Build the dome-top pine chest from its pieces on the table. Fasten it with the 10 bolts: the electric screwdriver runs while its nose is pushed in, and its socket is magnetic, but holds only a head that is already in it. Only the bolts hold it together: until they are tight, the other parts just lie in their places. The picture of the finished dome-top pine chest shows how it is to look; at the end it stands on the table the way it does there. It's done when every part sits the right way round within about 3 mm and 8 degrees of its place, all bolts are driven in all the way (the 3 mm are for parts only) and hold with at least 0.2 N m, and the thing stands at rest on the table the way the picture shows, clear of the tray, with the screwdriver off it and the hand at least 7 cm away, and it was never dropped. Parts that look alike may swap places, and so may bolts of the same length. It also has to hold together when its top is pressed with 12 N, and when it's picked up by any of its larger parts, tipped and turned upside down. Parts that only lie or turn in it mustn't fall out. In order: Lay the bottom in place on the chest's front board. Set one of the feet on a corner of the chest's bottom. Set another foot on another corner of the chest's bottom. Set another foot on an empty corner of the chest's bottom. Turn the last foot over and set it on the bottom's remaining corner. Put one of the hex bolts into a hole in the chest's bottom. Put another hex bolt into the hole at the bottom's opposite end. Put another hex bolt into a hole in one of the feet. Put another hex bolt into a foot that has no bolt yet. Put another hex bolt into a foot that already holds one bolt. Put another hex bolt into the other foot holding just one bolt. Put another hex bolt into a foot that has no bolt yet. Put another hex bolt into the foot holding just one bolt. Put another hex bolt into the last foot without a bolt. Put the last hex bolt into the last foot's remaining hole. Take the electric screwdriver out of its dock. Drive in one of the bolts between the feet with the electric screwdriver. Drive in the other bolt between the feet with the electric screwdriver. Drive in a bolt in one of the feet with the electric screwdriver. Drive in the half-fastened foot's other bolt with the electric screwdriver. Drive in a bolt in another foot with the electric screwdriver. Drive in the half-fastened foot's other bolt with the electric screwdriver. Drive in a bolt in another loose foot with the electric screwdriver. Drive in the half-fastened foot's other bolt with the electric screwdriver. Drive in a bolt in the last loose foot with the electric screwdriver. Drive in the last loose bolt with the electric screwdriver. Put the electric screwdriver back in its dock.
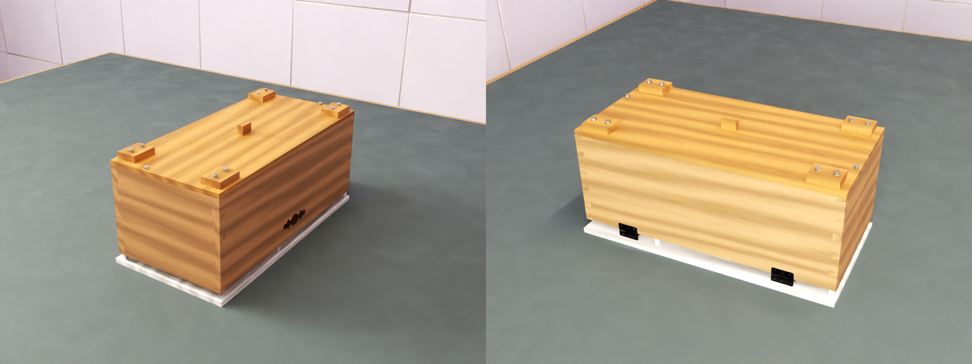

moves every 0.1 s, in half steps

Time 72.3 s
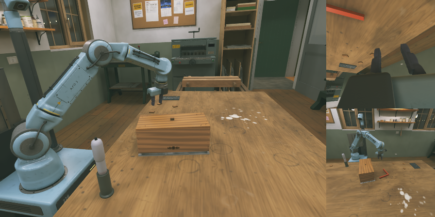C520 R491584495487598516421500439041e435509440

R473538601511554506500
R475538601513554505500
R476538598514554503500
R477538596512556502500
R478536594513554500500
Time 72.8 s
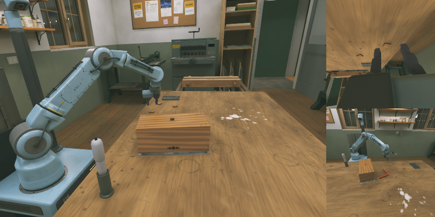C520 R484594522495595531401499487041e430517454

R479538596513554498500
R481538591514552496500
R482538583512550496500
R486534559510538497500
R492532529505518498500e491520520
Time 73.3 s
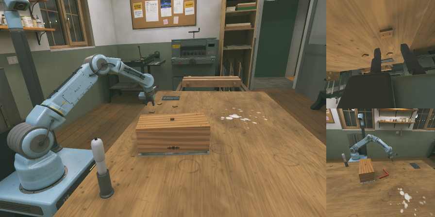C520 R478605545513591539405499532041e420526470

R500524506503506499500
hold
R500502500
hold
hold
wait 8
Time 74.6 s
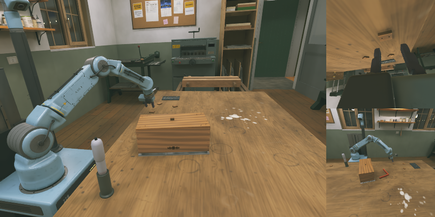C520 R478608546514591540406500534041e421527470

hold
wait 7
R505512504
R511528510500498500500
R513540511
R509542510500498500500
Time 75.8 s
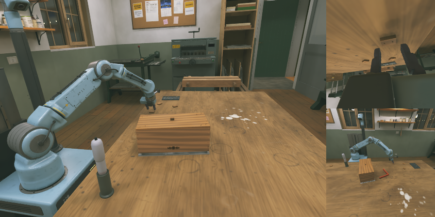C520 R480614547514591540406499534041e423532472

R506532506
R502520505
hold
R499504502
hold
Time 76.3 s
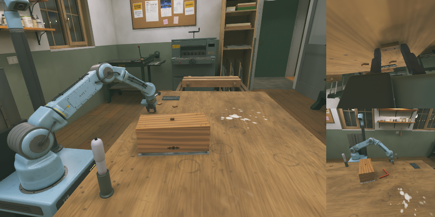C520 R481618548513591540406500533041e425535474

hold
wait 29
R500500500500500500460
hold
hold
hold
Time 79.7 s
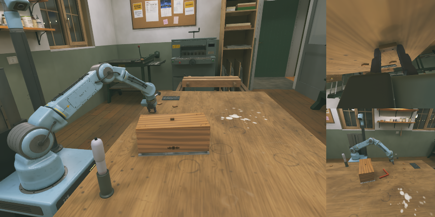C520 R481618548513591540406500533033e425536474

hold
R501488498
R500470494
R499454472500496500500
R500446447500492500500
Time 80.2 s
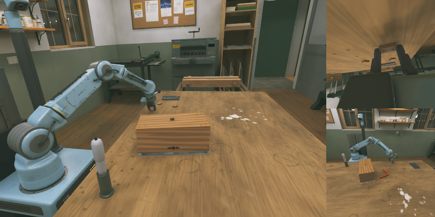C520 R481613546513591540405500532032e424531471

R500440428500492500500
R500440422500492500500
R499442419500492500500
R499444417499490502500
R498444416497490501500
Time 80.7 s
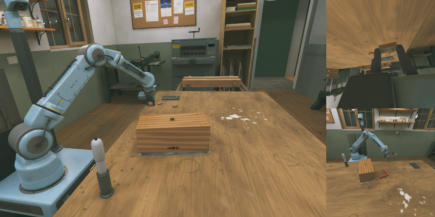C520 R481596525510591541403500524032e424511454

R496444416497490501500
R496442416500490500500
R498442415500492500500
R498444415499492502500
R498446415499490502500
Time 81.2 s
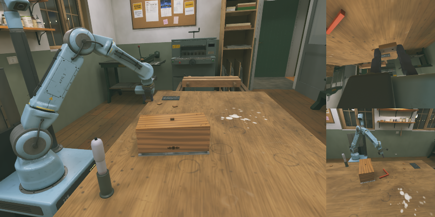C520 R480581502506591542401500515032e419497436

R500456411500490500500
R498468410500492500500
R497480406497492501500
R497488399497492501500
R500494398500494500500
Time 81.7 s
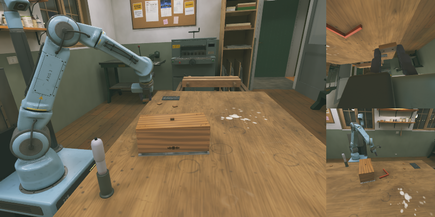C520 R479573476503591542400500507032e414489419

R503498401500494500500
R501504407499494502500
R499508413499494502500
R498514438
R500522470
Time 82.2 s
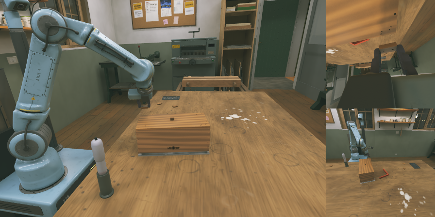C520 R479574453501591542400500502032e412486410

R499520491
hold
R500502500
hold
hold
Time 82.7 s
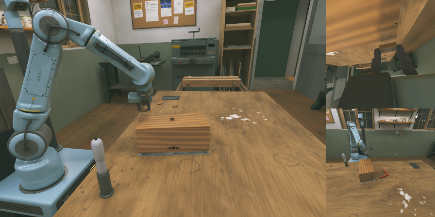C520 R479577452500591542400499502032e413486410

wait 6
R499508504500498500500
R499522508
R502528511
R503526510
R502520505
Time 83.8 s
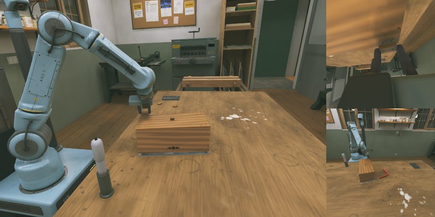C520 R479582454500591542400499501032e416488411

R499512502
R498508499
R498508499
hold
hold
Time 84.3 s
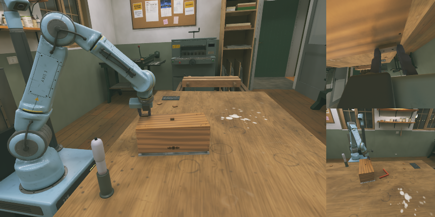C520 R479584454500591542400499501032e417488411

hold
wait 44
R500502500500500500515
R500502500500500500508
R500500500
hold
